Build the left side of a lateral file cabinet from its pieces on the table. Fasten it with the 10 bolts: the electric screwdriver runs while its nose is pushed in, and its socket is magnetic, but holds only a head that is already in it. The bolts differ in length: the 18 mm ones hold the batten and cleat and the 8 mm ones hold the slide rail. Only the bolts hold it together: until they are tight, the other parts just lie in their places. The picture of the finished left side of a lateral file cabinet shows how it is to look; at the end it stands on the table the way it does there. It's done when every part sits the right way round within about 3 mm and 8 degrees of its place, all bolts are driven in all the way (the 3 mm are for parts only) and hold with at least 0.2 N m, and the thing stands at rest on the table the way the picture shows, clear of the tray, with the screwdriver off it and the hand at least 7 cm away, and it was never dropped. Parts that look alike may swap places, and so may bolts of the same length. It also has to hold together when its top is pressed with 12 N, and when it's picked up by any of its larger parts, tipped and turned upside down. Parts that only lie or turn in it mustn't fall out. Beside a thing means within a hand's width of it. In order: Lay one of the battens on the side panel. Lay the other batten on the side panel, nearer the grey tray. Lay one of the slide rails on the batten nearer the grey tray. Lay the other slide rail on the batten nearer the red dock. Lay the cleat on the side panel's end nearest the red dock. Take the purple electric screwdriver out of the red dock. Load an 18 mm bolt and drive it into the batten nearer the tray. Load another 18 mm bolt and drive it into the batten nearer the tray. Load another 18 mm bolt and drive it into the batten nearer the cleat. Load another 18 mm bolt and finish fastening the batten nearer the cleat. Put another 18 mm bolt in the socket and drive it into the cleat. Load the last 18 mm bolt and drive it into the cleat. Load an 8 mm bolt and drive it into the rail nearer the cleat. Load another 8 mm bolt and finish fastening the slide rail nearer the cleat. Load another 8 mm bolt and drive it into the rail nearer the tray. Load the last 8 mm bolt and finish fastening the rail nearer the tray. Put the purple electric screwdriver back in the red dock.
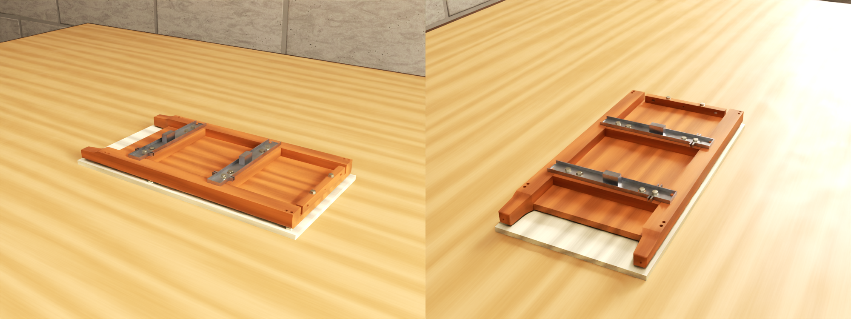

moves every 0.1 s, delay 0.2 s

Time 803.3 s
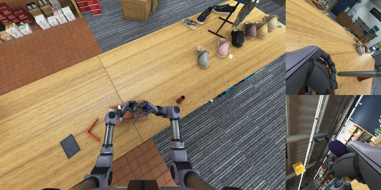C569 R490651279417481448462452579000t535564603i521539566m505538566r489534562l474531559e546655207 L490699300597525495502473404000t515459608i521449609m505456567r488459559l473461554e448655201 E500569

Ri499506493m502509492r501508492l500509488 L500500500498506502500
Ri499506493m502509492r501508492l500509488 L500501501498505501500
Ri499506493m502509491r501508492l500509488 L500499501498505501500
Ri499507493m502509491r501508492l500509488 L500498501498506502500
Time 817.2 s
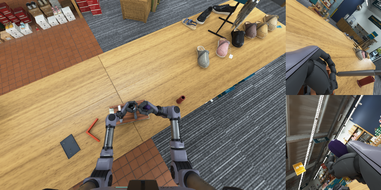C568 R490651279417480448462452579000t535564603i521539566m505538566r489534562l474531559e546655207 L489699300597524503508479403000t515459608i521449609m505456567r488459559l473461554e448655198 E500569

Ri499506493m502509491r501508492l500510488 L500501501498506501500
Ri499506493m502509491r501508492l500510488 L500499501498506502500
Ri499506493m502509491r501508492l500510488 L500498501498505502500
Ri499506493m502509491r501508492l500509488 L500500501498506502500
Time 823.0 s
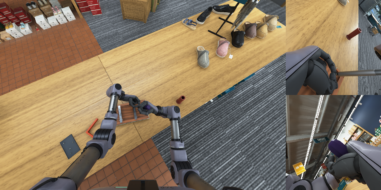C568 R490651279417481448462452579000t535564603i521539566m505538566r489534562l474531559e546655207 L489699300557534425444449435000t515459608i521449609m505456567r488459559l473461554e450646244 E500569

Ri499506493m502509491r501508492l500509488 L499500499505484495500
Ri499506493m502509491r501508492l500509488 L499500498505483494500
Ri499506493m502509491r501508492l500509488 L499500497505483494500
Ri499506493m502509492r501508492l500509488 L499501498505484495500
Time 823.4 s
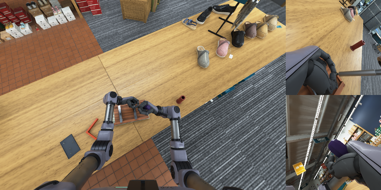C568 R490651279417481448462452579000t535564603i521539566m505538566r489534562l474531559e546655207 L489699300575534443458458420000t515459608i521449609m505456567r488459559l473461554e446652229 E500569

Ri499506493m502509492r501508492l500509488 L499501499505484495500
Ri499506493m502509492r501508492l500509488 L500501499505483495500
Ri499506493m502509491r501508492l500509488 L500501498505484495500
Ri499506493m502509491r501508492l500509488 L500501497505484495500
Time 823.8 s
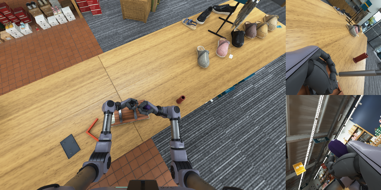C569 R490651279417481448462452579000t535564603i521539566m505538566r489534562l474531559e546655207 L489699300589531466476467409000t516459608i521449609m505456567r488459559l473461554e445655216 E500569

Ri499506493m502509491r501508492l500509488 L500500498505484495500
Ri499506493m502509491r501508491l500509488 L500501498505484495500
Ri499506493m502509491r501508491l500509488 L500501498506484495500
Ri499506493m502509492r501508492l500509488 L500501498506483495500
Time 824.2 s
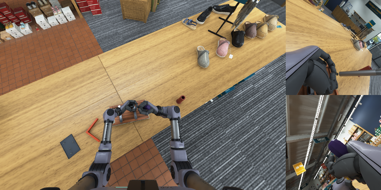C568 R490651279417481448462452579000t535564603i521539566m505538566r489534562l474531559e546655207 L489699300596526491497475403000t516459608i521449609m505456567r488459559l473461554e446655204 E500569

Ri499506493m502509492r501508492l500509488 L501501498505483495500
Ri499506493m502509492r501508492l500509488 L501501498505484495500
Ri499506493m502509491r501508492l500509488 L501501498505484495500
Ri499506493m502509491r501508492l500509488 L500501499504488496500
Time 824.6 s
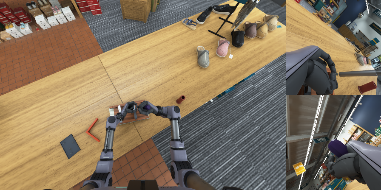C569 R490651279417480448462452579000t535564603i521539566m505538566r489534562l474531559e546655207 L489699301597519516520483403000t516459608i521449609m505456567r488459559l473461554e449654194 E500569

Ri499506493m502509491r501508492l500509488 L500501499502494498500
Ri499506493m502509492r501508492l500509488
Ri499506493m502509492r501508492l500509488
Ri499506493m502509492r501508492l500509488
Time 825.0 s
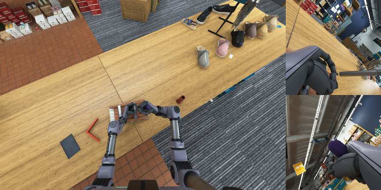C569 R492649278417480448462452579000t535564603i521539566m505538566r489534562l474531559e547653207 L491698301594513533534487407000t516459608i521449609m505456567r488459559l473461554e453652190 E500569

Ri499506493m502509491r501508492l500509488
Ri499506493m502509491r501508492l500509488
Ri499507493m502509491r501508492l500509488
Ri499507493m502509492r501508492l500509488
Ri499506493m502509492r501508492l500509488
Ri499506493m502509492r501508492l500509488
Ri499506493m502509491r501508492l500510488
Ri499506493m502509491r501508492l500510488
Ri499506493m502509491r501508492l500510488
Ri499507493m502509492r501508492l500510488
Ri499507493m502509492r501508492l500510488
Ri499506493m502509492r501508492l500510488
Ri499506493m502509491r501508492l500510488
Ri499506493m502509491r501508492l500510488
Ri499506493m502509491r501508492l500510488
Ri499506493m502509491r501508492l500510488
Ri499506493m502509491r501508492l500510488
Ri499506493m502509492r501508492l500510488
Ri499506493m502509492r501508492l500510488 Lt501497499
Ri499507493m502509492r501508492l500510488
Ri499506493m502509491r501508492l500510488
Ri499506493m502509491r501508492l500510488
Ri499506493m502509491r501508492l500510488
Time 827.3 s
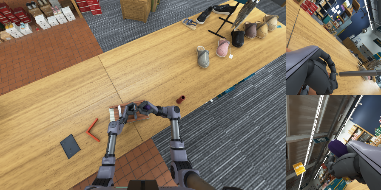C568 R490651279417480448462452579000t535564603i521539566m505538566r489534562l474531559e546655207 L489699301593512534535487407000t516459608i521449609m505456567r488459559l473461554e451654190 E500569

Ri499506493m502509491r501508492l500510488 L501501501499500500500
Ri499507493m502509492r501508492l500510489 L502502502
Ri499507493m502509492r501508492l500510489 L502500501
Ri499506493m502509492r501508492l500509488 L501498500
Ri499506493m502509491r501508492l500509488
Ri499506493m502509491r501508492l500509488
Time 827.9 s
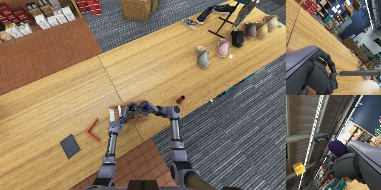C568 R490651279417480448462452579000t535564603i521539566m505538566r489534562l474531559e546655207 L489700301593513533535486407000t516459608i521449609m505456567r488459559l473461554e452654190 E500569

Ri499506493m502509491r501508492l500509488
Ri499506493m502509491r501508492l500509488
Ri499506493m502509491r501508492l500509488
Ri499506493m502509491r501508492l500509488
Ri499506493m502509491r501508492l500509488
Ri499506493m502509491r501508492l500509488 L500499500
Ri499506493m502509491r501508492l500509488 L501498499
Ri499506493m502509491r501508492l500509488 L501498499
Ri499506493m502509491r501508492l500509488 L500498499
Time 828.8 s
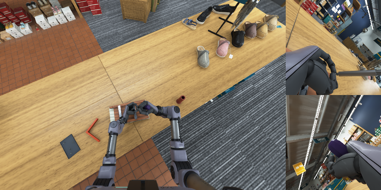C568 R490651279417480448462452579000t535564603i521539566m505538566r489534562l474531559e546655207 L489699301593513533535486407000t516459608i521449609m505456567r488459559l473461554e452653190 E500569

Ri499506493m502509491r501508492l500509488 L500498499
Ri499506493m502509491r501508492l500509488
Ri499506493m502509491r501508492l500509488 L501500500499501501500
Ri499506492m502509491r501508492l500509488 L500501501498503502500
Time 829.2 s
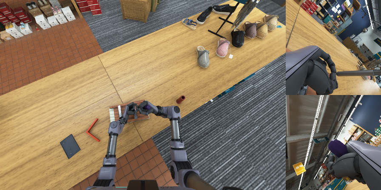C568 R490651279417480448462452579000t535564603i521539566m505538566r489534562l474531559e546655207 L490698300593513533535486407000t516459608i521449609m505456567r488459559l473461554e453653189 E500569

Ri499506492m502509491r501508492l500509488 L500500502498505502500
Ri499506493m502509491r502508492l500509488 L500498501498506502500
Ri499506493m502509491r502508492l500509488 L500498501498506501500
Ri499506493m502509491r502508492l500509488 L499500501498506501500
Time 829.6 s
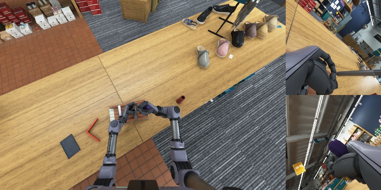C569 R490651279417481448462452579000t535564603i521539566m505538566r489534562l474531559e546655207 L490698301595516528531484406000t516459608i521449609m505456567r488459559l473461554e453653190 E500569

Ri499506493m502509491r502508492l500509487 L499500501499506502500
Ri499506493m502509491r502508492l500509487 L500499500499506502500
Ri499507493m502509491r502508492l500509488 L501499501498506502500
Ri499507493m502509491r502508492l500509488 L500501502498506502500
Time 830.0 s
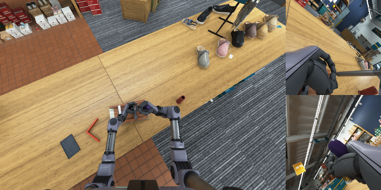C568 R490651279417481448462452579000t535564603i521539566m505538566r489534562l474531559e546655207 L490698300596519519522483404000t515459608i521449609m505456567r488459559l473461554e451654192 E500569

Ri499507493m502509491r502508492l500509488 L499500501498505502500
Ri499506493m502509491r502508492l500509488 L499499500498505502500
Ri499506493m502509491r502508491l500509488 L500499500498506501500
Ri499506493m502509492r502508491l500509488 L500501501498506501500
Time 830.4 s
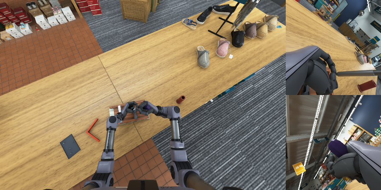C568 R490651279417481448462452579000t535564603i521539566m505538566r489534562l474531559e546655207 L489698300597522511515480403000t515459608i521449609m505456567r488459559l473461554e450654195 E500569

Ri499507493m502509492r502508492l500509488 L499500501498506502500
Ri499507493m502509492r502508492l500509488 L500498500498506502500
Ri499506493m502509491r502508492l500509488 L501498501498506502500
Ri499506493m502509491r502508492l500509488 L500500502499506502500t501498499
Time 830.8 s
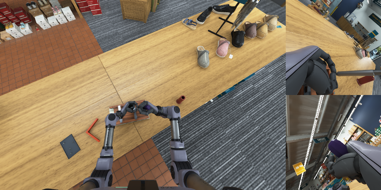C568 R490651279417480448462452579000t535564603i521539566m505538566r489534562l474531559e546655207 L489698300597524501507477403000t515459608i521449609m505456567r488459559l473461554e448655198 E500569

Ri499506493m502509491r502508492l500509488 L500501501499506502500
Ri499507493m502509492r502508492l500509488 L500499500498506502500
Ri499507493m502509492r502508492l500509488 L500499501498506501500
Ri499506493m502509492r502508492l500509488 L500501502498506501500
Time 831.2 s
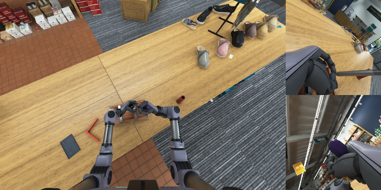C568 R490651279417480448462452579000t535564603i521539566m505538566r489534562l474531559e546655207 L490698300596527492499475403000t515459608i521449609m505456567r488459559l473461554e447655202 E500569

Ri499506493m502509491r502508492l500509488 L500500502498505502500
Ri499506493m502509491r501508492l500509488 L500499500498505502500
Ri499507493m502509491r501508492l500509488 L500500500498506502500
Ri499506493m502509492r501508492l500509488 L499501501498506502500
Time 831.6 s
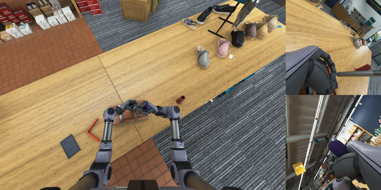C568 R490651279417480448462452579000t535564603i521539566m505538566r489534562l474531559e546655207 L490698300594528483491472404000t515459608i521449609m505456567r488459559l473461554e446655206 E500569

Ri499506493m502509492r501508492l500509488 L499500501498506502500
Ri499506493m502509492r501508492l500509488 L501498501498506502500
Ri499507493m502509491r501508492l500509488 L501499501498506501500
Ri499507493m502509491r501508492l500510488 L500501501498506501500
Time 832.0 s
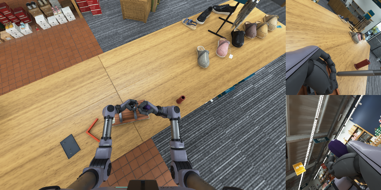C568 R490651279417480448462452579000t535564603i521539566m505538566r489534562l474531559e546655207 L489698300592530474484469406000t515459608i521449609m505456567r488459559l473461554e446655210 E500569

Ri499506493m502509491r501508492l500510488 L499501501499506502500
Ri499506493m502509492r501508492l500510488 L500499501499506502500
Ri499506493m502509492r501508492l500510488 L501499501498506502500
Ri499507493m502509492r501508492l500510488 L500500501498506502500
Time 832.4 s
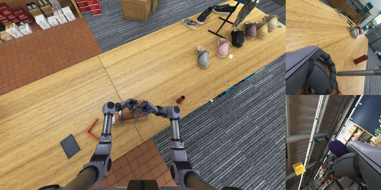C568 R490651279417480448462452579000t535564603i521539566m505538566r489534562l474531559e546655207 L489699300588532465476466409000t515459608i521449609m505456567r488459559l473461554e445655215 E500569

Ri499507493m502509491r501508492l500510488 L500500501498506502500
Ri499506493m502509491r501508492l500510488 L500498500498506502500
Ri499506493m502509491r501508492l500510488 L501499500498506502500
Ri499506493m502509492r501508492l500510488 L501501501498505501500
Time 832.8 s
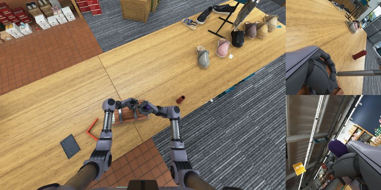C568 R490651279417480448462452579000t535564603i521539566m505538566r489534562l474531559e546655207 L489698300584533457469463412000t515459608i521449609m505456567r488459559l473461554e446654220 E500569

Ri499507493m502509492r501508492l500510488 L501500501498505501500
Ri499507493m502509492r501508492l500510488 L500498500498506502500
Ri499506493m502509491r501508492l500510488 L500499501498506502500
Ri499506493m502509491r501508492l500510488 L500501502499506502500
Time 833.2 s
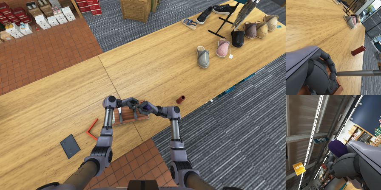C569 R490651279417480448462452579000t535564603i521539566m505538566r489534562l474531559e546655207 L489698299579533449463459416000t515459608i521449609m505456567r488459559l473461554e446653224 E500569

Ri499506493m502509491r501508492l500510488 L501501501499506502500
Ri499506493m502509492r501508492l500510488 L501499500498506502500
Ri499506493m502509492r501508492l500510488 L501499500498506502500
Ri499506493m502509492r501508492l500510488 L500500501498506501500
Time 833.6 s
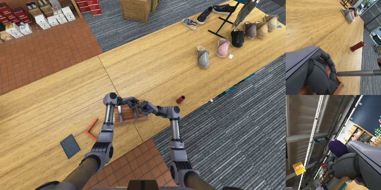C568 R490651279417480448462452579000t535564603i521539566m505538566r489534562l474531559e546655207 L489698299573534441457456421000t515459608i521449609m505456567r488459559l473461554e447652229 E500569

Ri499506493m502509491r501508492l500510489 L500500501498506501500
Ri499507493m502509491r501508492l500510489 L500499500498506502500
Ri499506493m502509491r501508492l500509488 L501499500498506502500
Ri499506493m502509491r501508492l500509488 L501501501499506502500
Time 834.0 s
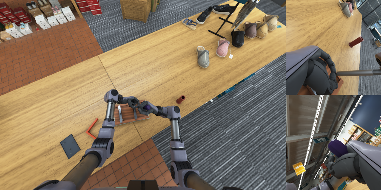C568 R490651279417481448462452579000t535564603i521539566m505538566r489534562l474531559e546655207 L489698299567533434451453426000t515459608i521449609m505456567r488459559l473461554e448650235 E500569

Ri499506493m502509491r501508492l500509488 L500501501499506502500
Ri499506493m502509491r501508492l500509488 L500499501498506502500
Ri499506493m502509491r501508492l500509488 L501499501498505502500t500498498
Ri499506493m502509491r501508492l500509488 L501501501498505502500
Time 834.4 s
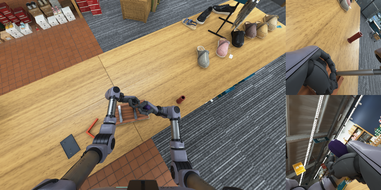C568 R490651279417481448462452579000t535564603i521539566m505538566r489534562l474531559e546655207 L489698299560534427446450432000t515459608i521449609m505456567r488459559l473461554e449648240 E500569

Ri499506493m502509491r501508492l500509488 L501500500498506502500
Ri499506493m502509491r501508492l500509488 L501498500498506502500t501497499
Ri499506493m502509491r501508492l500509488 L501499501499504501500
Ri499506493m502509491r501508492l500509488 L500500501
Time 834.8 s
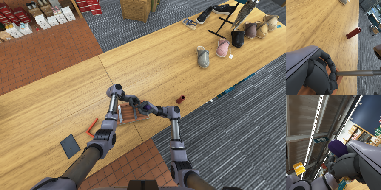C569 R492649278417480448462452579000t535564603i521539566m505538566r489534562l474531559e547653207 L491697299552533421442446439000t515459607i521450609m505456567r488459559l473461554e453644245 E500569

Ri499506493m502509491r501508492l500509488 L499502500
Ri499506493m502509491r501508492l500509488 L498502500
Ri499506493m502509491r501508492l500509488 L499501501
Ri499506493m502509491r501508492l500509488
